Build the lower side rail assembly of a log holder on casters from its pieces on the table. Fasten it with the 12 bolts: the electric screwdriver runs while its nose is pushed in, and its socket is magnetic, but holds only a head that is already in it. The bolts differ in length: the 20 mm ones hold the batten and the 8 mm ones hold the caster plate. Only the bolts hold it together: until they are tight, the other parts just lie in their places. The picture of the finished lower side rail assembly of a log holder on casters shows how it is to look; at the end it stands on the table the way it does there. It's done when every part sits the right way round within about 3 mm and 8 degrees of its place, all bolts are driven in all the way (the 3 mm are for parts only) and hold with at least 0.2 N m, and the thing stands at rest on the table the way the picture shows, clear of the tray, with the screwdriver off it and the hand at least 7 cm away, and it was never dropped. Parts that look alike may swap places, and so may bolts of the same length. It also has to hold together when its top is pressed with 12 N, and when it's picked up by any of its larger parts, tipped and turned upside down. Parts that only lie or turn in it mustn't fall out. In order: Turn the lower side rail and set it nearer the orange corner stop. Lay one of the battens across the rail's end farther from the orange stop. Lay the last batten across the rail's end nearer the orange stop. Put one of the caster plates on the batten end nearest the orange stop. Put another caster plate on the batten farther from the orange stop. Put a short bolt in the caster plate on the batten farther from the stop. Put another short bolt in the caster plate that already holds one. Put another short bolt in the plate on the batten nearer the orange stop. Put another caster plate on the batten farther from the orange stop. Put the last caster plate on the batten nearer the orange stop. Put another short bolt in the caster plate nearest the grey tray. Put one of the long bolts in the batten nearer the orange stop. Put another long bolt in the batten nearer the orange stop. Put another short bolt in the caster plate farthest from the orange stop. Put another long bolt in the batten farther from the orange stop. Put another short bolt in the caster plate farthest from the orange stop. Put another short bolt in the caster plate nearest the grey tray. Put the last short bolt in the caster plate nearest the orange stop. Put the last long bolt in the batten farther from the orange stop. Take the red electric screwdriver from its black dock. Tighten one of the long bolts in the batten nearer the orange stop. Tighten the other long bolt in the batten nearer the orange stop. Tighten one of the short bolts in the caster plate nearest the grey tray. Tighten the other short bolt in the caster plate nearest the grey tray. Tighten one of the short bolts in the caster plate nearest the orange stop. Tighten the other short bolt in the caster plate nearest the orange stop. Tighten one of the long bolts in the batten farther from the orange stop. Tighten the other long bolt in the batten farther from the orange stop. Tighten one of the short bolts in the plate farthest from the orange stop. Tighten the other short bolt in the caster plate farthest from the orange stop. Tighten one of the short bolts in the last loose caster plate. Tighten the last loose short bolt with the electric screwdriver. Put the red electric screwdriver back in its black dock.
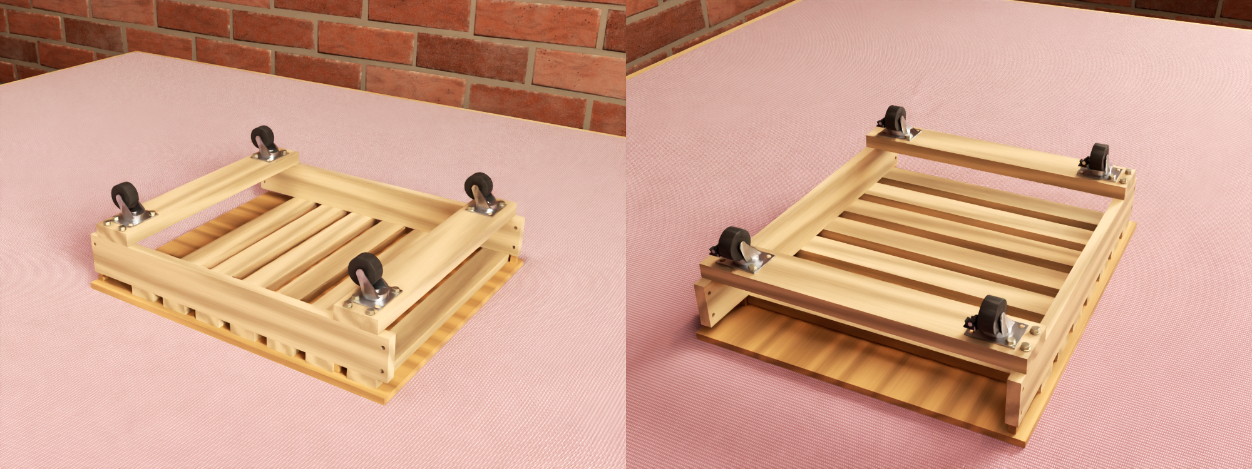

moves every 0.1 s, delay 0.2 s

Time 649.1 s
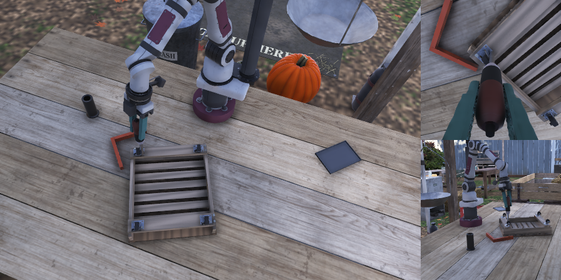C556 R459699387488598487572500431030

hold
hold
hold
hold
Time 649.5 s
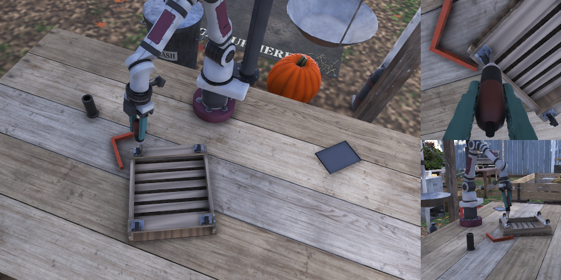C556 R459699387488598487572500431030

hold
hold
hold
hold
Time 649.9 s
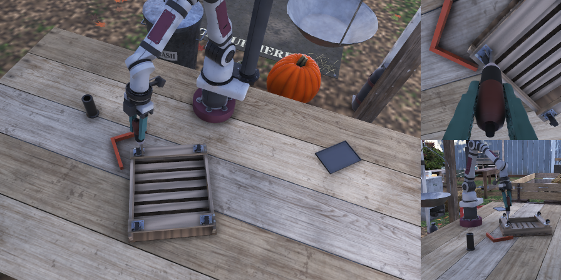C556 R459699387488598487572500431030

hold
hold
hold
hold
